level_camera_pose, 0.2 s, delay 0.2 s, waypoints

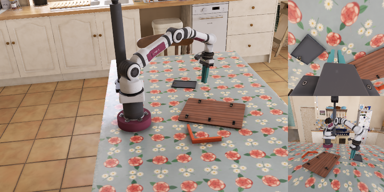R 304 757 1623, -12 99 -8, 48 -1 -87, 10. Camera 819, -3 46 89, 100 7 0
R576689656488599492548499413010

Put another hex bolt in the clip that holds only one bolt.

R566690665491600497531500405010
